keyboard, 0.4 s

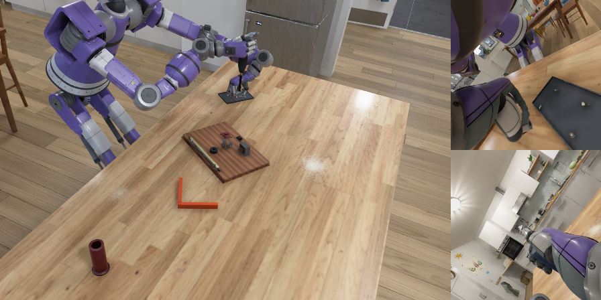R 164 609 1510, 72 -8 69, 69 -4 -72, 0, tips 66 95 80, 21 41 80, 5 38 77, -11 35 75. L 120 923 1572, -3 98 -18, 98 7 20, 0, tips 18 -39 106, 19 -52 108, 7 -45 62, -11 -43 56. Base. Camera 1717, 5 62 79, 100 -8 0

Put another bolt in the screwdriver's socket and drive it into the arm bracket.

R> d7 f1 w21 q2 L> a3 r20 s25 k7 e1 l2
